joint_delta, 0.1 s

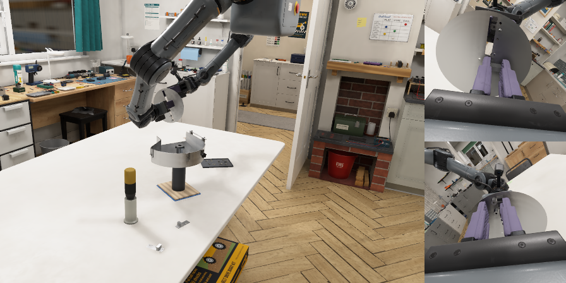R joints 49 43 -104 81 16 52 -104, 420 -55 340, 0 100 -1, 91 -1 -42, 25. L joints 35 32 -86 71 -4 53 -122, 394 -19 293, -2 -100 4, -91 4 42, 17. Torso joints 686. Base. Camera -350 1265 652, 36 -87 -33, -91 -40 6

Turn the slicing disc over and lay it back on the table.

R499514501497501517501500 L500499501499501501500493
